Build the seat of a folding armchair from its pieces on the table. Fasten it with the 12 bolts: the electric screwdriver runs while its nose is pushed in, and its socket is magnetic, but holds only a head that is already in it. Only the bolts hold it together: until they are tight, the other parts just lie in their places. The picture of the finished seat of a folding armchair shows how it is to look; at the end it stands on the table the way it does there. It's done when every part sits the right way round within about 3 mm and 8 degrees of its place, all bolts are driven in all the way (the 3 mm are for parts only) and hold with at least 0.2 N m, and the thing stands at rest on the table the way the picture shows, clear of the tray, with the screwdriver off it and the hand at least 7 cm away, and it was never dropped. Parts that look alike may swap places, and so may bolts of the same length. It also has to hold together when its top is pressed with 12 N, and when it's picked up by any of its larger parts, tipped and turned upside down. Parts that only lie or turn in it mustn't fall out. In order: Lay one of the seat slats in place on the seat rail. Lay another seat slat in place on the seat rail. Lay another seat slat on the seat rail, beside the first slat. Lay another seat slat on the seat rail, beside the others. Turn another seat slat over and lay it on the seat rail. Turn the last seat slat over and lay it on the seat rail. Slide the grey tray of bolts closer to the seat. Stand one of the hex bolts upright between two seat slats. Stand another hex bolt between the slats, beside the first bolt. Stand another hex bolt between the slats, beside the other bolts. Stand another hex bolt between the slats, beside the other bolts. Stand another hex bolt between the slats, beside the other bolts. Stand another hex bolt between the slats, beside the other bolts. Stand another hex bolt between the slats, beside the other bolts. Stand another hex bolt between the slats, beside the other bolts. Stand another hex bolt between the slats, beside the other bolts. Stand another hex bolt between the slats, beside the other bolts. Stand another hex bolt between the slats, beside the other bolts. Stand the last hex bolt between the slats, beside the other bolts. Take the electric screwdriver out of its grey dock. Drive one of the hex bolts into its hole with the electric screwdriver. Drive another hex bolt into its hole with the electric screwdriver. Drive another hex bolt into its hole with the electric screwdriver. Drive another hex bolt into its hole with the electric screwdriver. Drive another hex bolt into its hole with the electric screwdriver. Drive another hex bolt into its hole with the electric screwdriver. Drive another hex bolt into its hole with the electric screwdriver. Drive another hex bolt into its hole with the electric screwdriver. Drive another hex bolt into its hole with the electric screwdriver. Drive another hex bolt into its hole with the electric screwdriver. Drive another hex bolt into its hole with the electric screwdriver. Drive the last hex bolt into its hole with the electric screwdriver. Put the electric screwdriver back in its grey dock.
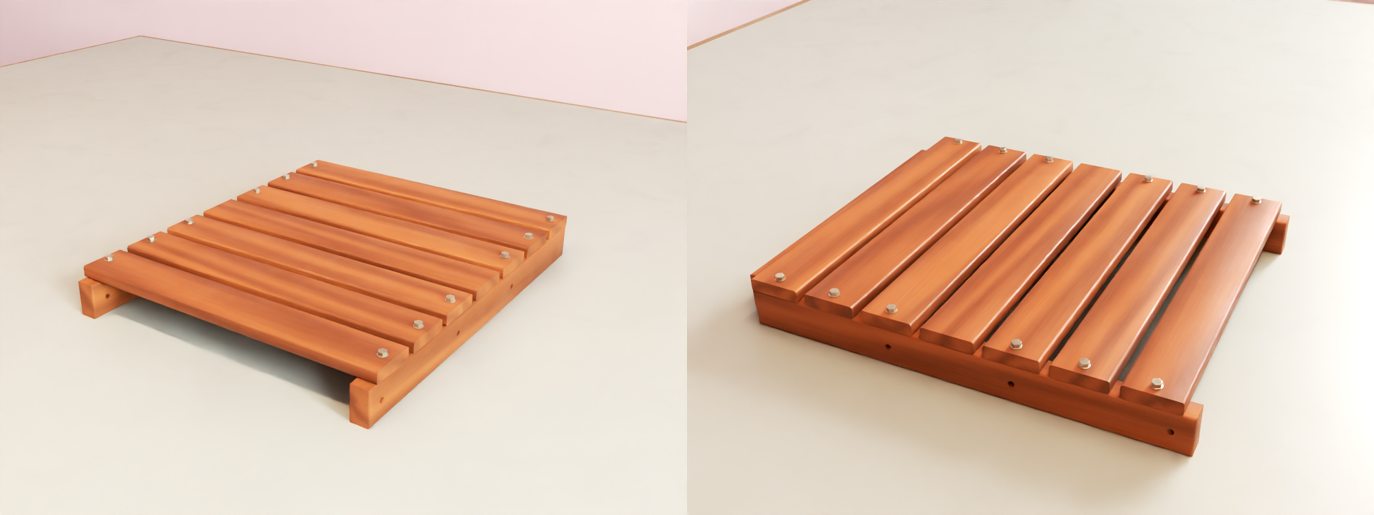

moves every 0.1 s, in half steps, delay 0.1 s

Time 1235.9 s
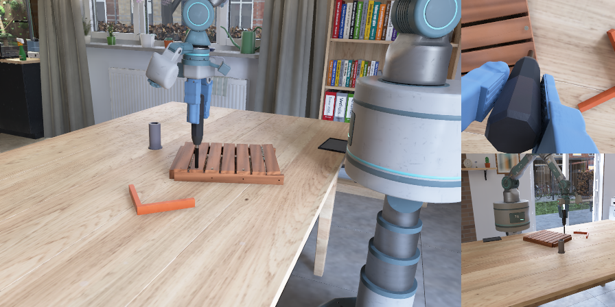C518 R477559488497600501455499411029e541422494

R504508501
hold
hold
hold
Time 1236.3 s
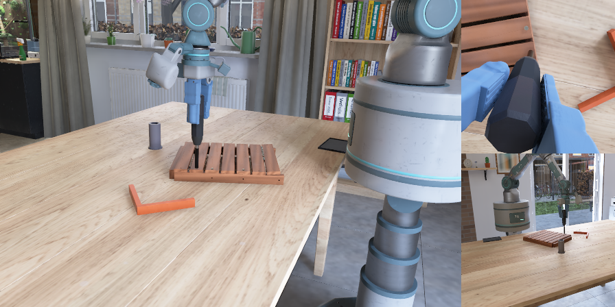C518 R477559488497600501455499411029e541422494

R503508503
hold
R504508501
R504508501
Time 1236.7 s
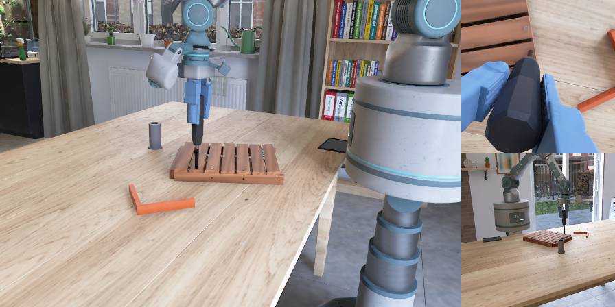C518 R477559488497600501455499411029e541422494

hold
hold
hold
R504508501
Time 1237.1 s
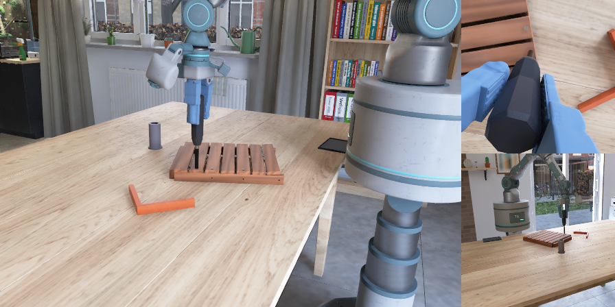C518 R477559488497600501455499411029e541423494

hold
hold
hold
hold
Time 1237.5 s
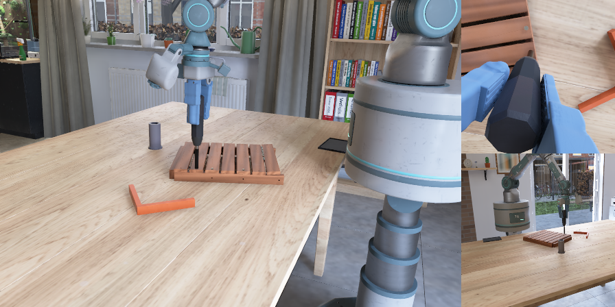C518 R477559488497600501455500411029e541423494

hold
hold
hold
hold
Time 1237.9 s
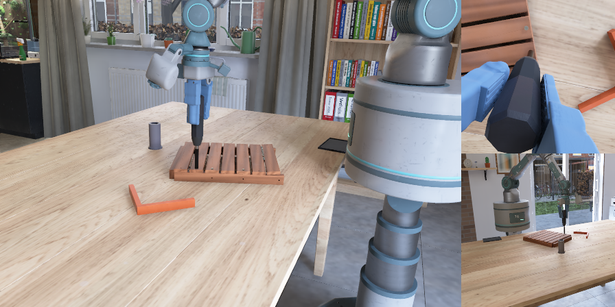C518 R477559488497600501455499411029e541423494

hold
hold
hold
hold
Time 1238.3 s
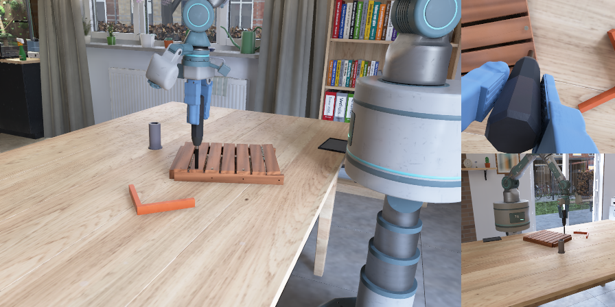C518 R477559488497600501455499411029e541423494

hold
R503504503
R505500504498500501500
R514494508495500509500
R526492511493500517500
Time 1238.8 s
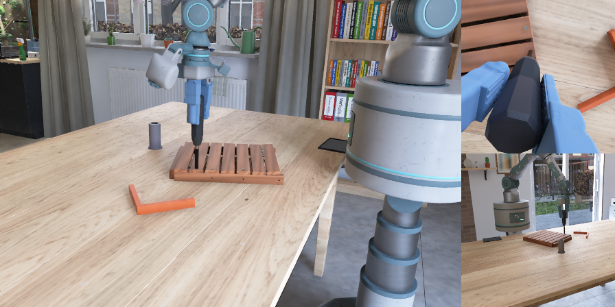C518 R478559488496600500455498411029e542421495

R534496513490500522500
R532500513490500520500
R526498511494500513500
R520500510500500508500
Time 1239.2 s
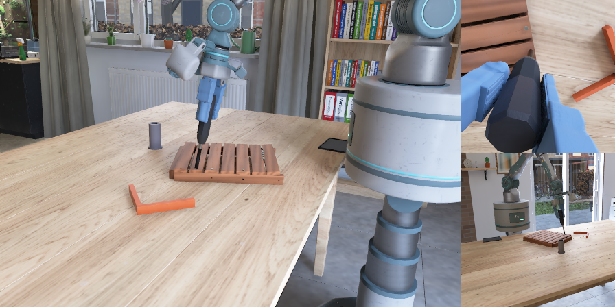C518 R483558491478597491457482412029e548414499

R516500509500500506500
R516500511501500504500
R514498510501500504500
R516498511500502506500
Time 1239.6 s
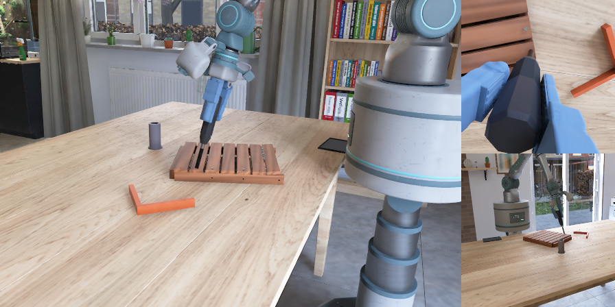C518 R485558492473596489458479412029e549413500

R516500509498500506500
R516500509498500506500
R518502509500500506500
R515502506500500506500
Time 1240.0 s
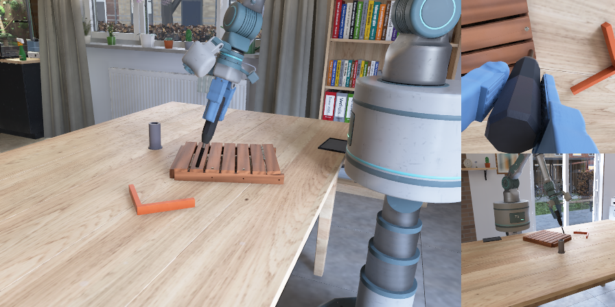C518 R487559494469594488458476412029e550412502

R514502502498500506500
R512500501496500507500
R512500503496500507500
R509500505496500505500
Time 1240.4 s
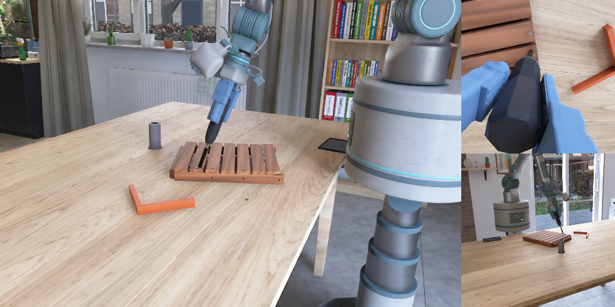C518 R490559494465593487459472413029e550412503

R512502503498500506500
R513502504498500508500
R517504505495500511500
R517504507492500512500
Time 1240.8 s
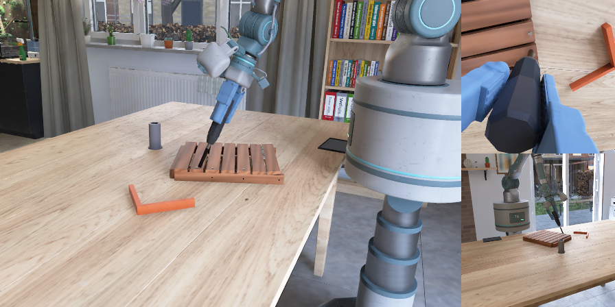C518 R491560495460590485461468414029e550412504

R512498508495500509500
R505488504499500504500
R499480502
R501478502
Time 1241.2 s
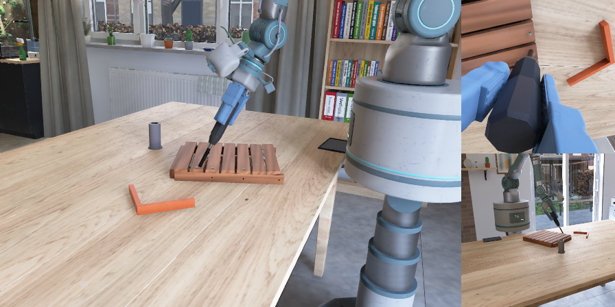C518 R493559496455587482463463415029e551412506

R501484502
hold
hold
hold
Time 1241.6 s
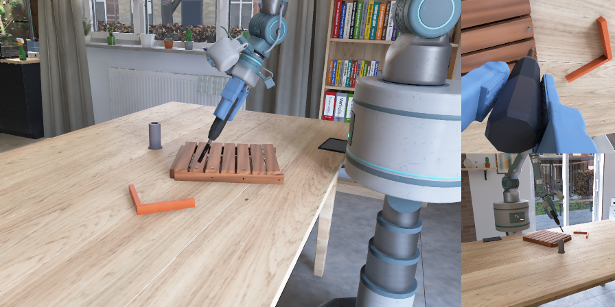C518 R493557496455587482463463415029e552411506

R504496501
hold
hold
hold
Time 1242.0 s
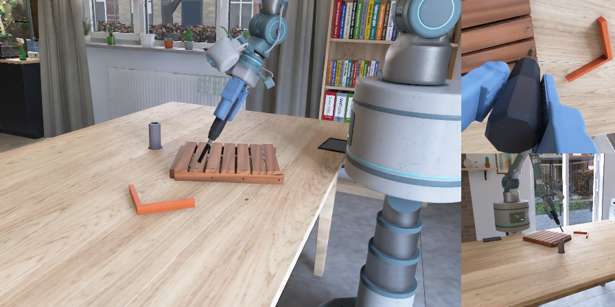C518 R493557496455587482463463415029e552411506

hold
hold
hold
hold
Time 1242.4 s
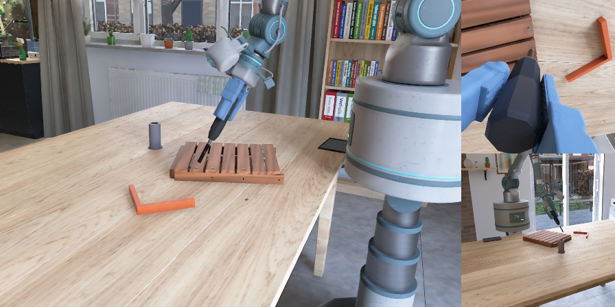C518 R493557496455587482463463415029e552411506

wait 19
R501494502499500502500
R499490504497502503500
R491484510493504509500
R478474521488506515500
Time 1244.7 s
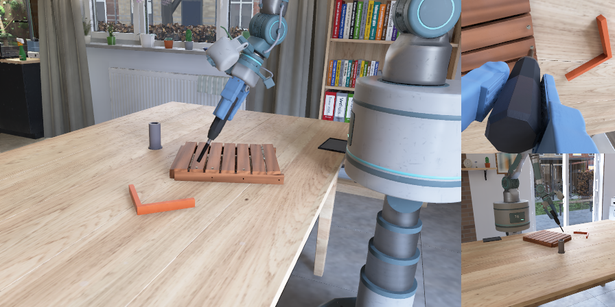C518 R492556497453586481463461415029e552410507

R461464535479508523500
R445454549470512533500
R432448558462514539500
R427444563457514542500
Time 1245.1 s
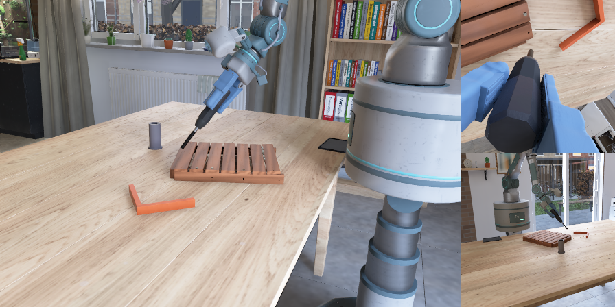C518 R482549505435570471467440427029e550414520

R429444563455512542500
R433444563456510540500
R435444563458508540500
R434444565456506540500
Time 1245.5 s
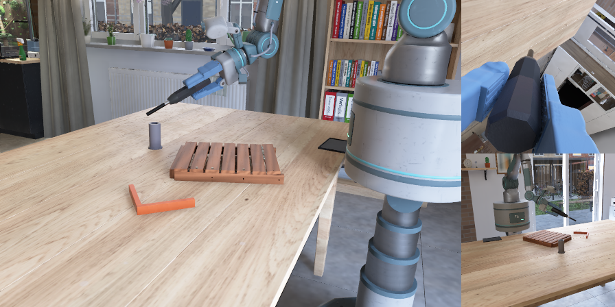C518 R465537519416536460485412454029e545426535

R439448562456502538500
R452454555462502533500
R463462544470502527500
R476472527481500518500
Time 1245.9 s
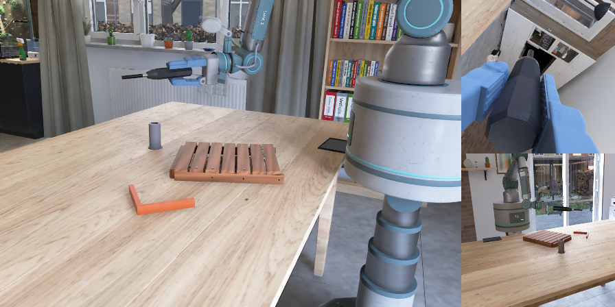C518 R453528532410500456509402482029e539440545

R486484515489500509500
R495490505495502505500
R500496500
hold
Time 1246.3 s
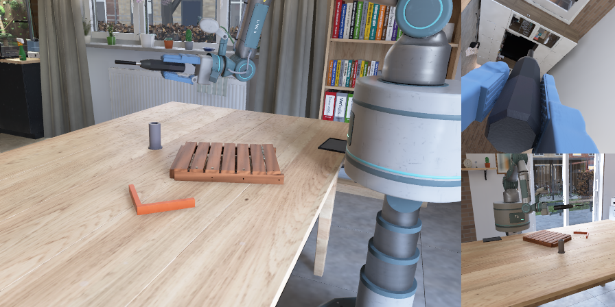C518 R450525535410490457515402490029e538443546

hold
hold
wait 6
R502496499499500502500
hold
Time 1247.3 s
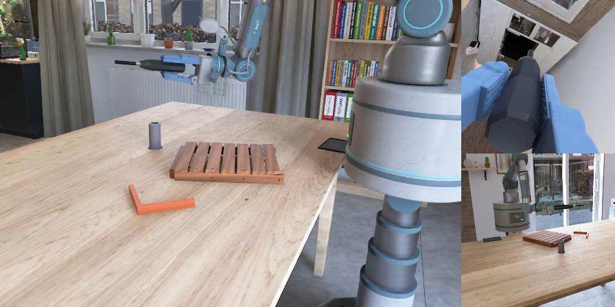C518 R450525535410490457515402490029e538443546

hold
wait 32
R507498498504500499500
R514498495507500496500
R521500491514500494500
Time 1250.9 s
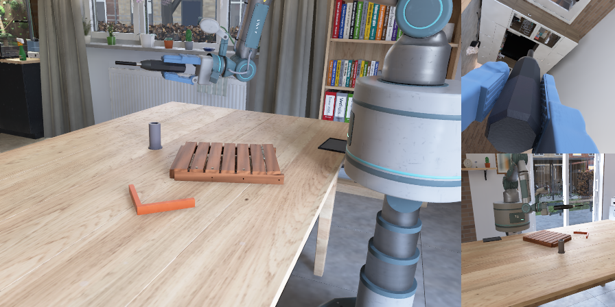C518 R451526534410493456514402487029e539441546

R528500489519500491500
R535504485525500486500
R542508483529498485500
R545506481531496486500
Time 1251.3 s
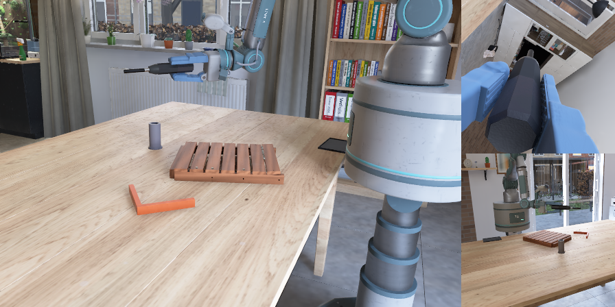C518 R458527532411510457504405469029e544432544

R544504485529496485500
R542504483529496485500
R545506481529494483500
R544506483529494483500
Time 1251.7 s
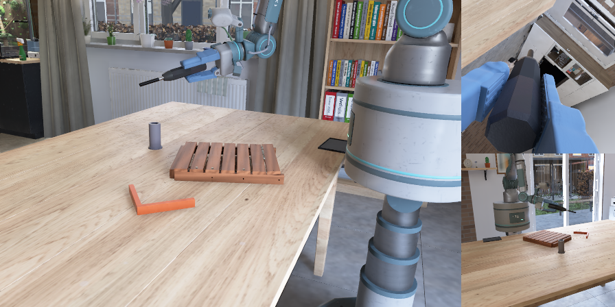C518 R467529528415531458494414449029e551420539

R545504486527494485500
R546504484527492485500
R546502484528490483500
R548502484529488483500
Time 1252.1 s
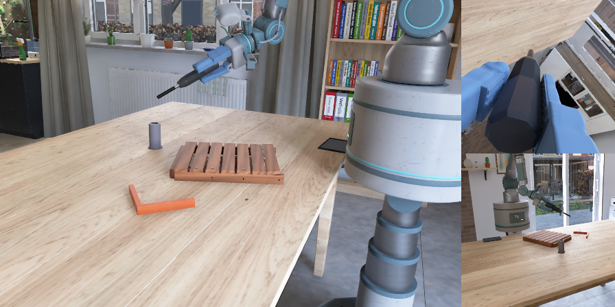C518 R477531525422550462488428432029e559411533

R550504485528488483500
R547506486526488482500
R544504485526488482500
R544504485526488482500
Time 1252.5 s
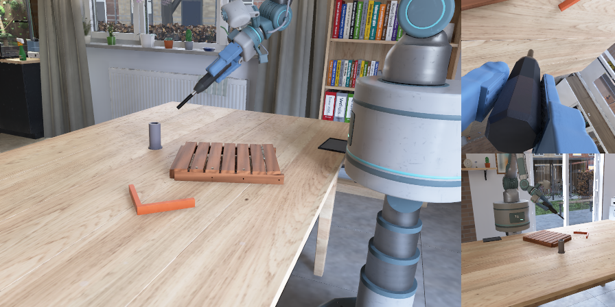C518 R487533522434567467486446417029e567403526

R545504486526486482500
R548504484524484482500
R547502486522486481500
R547502486522484481500
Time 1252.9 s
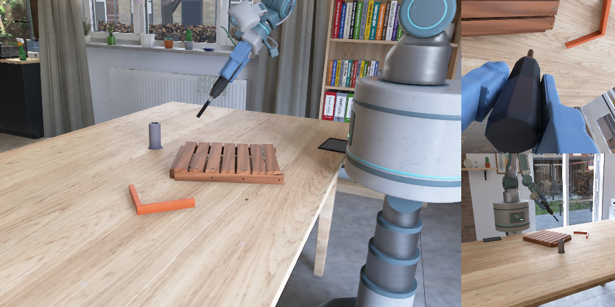C518 R497534519447581474489463408029e573398519

R548502484522482479500
R549504487521482477500
R549504489520482479500
R548504490520482479500
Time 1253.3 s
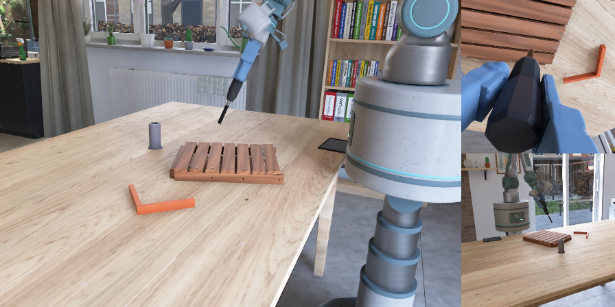C518 R507535516464592483497480402029e578395514

R549502489518482478500
R549502487517482478500
R549502487517482476500
R547506488515482477500
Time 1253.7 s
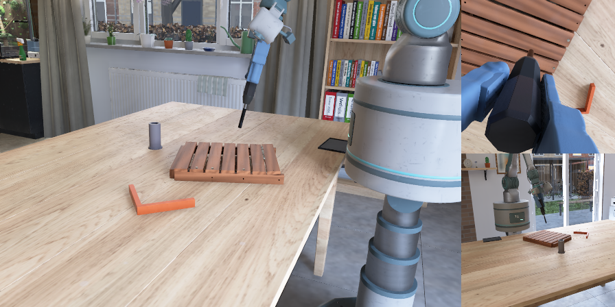C518 R517536513481598491509493401029e580393509

R544512489514484479500
R539530492512486480500
R531544494508488486500
R518550497505494491500
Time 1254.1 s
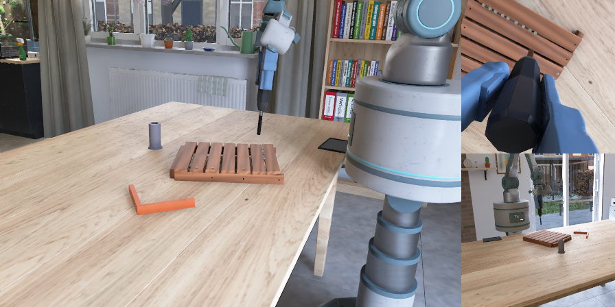C518 R524543511495600498519499402029e574396507

R511548497501498496500
R506536500
R504522501
R504508501
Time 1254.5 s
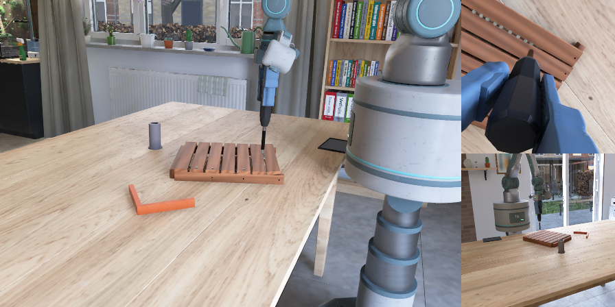C518 R525552510497600498520499402029e566400507

hold
hold
hold
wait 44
R504498501502498501500
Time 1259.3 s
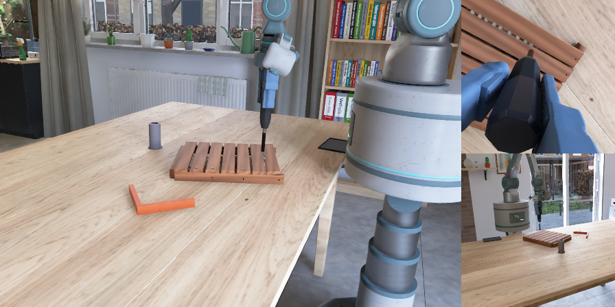C518 R525552510497600498520499402029e566401507

R510506503502490501500
R515514506500484500500
R511516505
R505514504500496500500
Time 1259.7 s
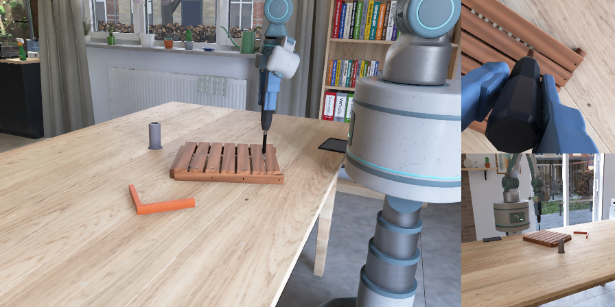C518 R527555511497600499528500404029e563402508

R504510501
R502504501
hold
hold
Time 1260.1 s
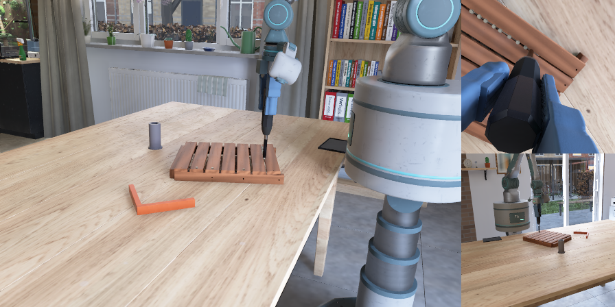C518 R527557511497600499528500404029e561403508

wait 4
R504498501
hold
hold
hold
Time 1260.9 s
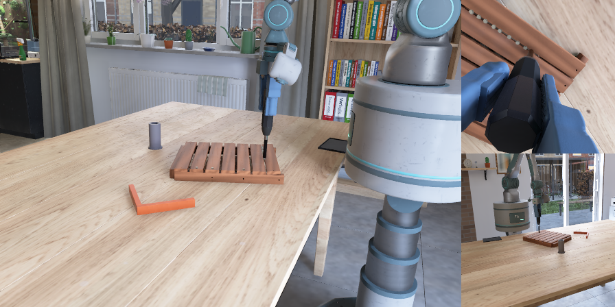C518 R527557511497600499528500404029e561403509

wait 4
R502498501
hold
R500498500
hold
R502498499
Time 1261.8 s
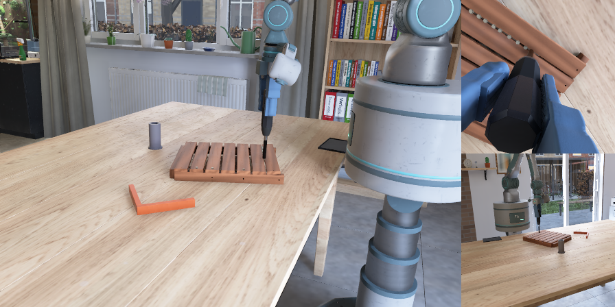C518 R527558511497600499528500404029e561404508

hold
hold
hold
hold
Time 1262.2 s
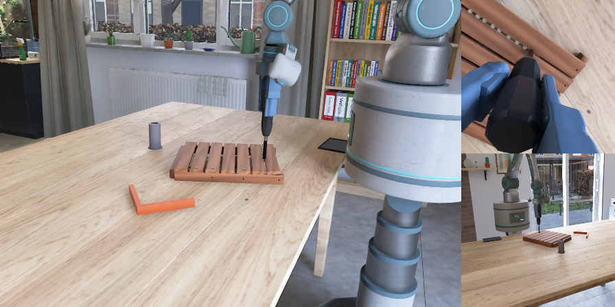C518 R527558511497600499528500404029e560404508

hold
hold
hold
hold
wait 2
